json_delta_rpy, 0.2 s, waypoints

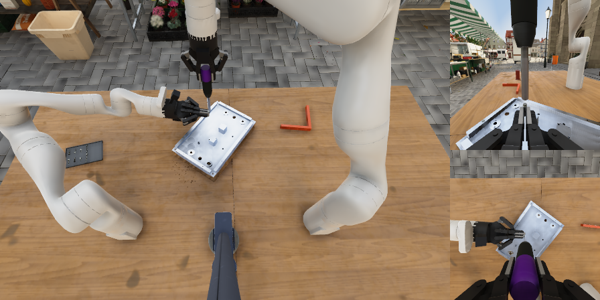R 445 43 328, 0 1 -100, 0 -100 -1, 31. L 448 70 137, -9 -99 -11, -100 9 -1, 2. Camera -94 -2 808, 49 -1 -87, -2 -100 0

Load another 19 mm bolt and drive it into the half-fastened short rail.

{"right": {"position": {"x": -0.1, "y": 0.0, "z": 0.8}, "grip": 0.01}, "left": {"position": {"x": -0.3, "y": -1.9, "z": 0.3}, "rotation": {"roll": 0.0, "pitch": 0.1, "yaw": 0.2}, "grip": 0.01}}
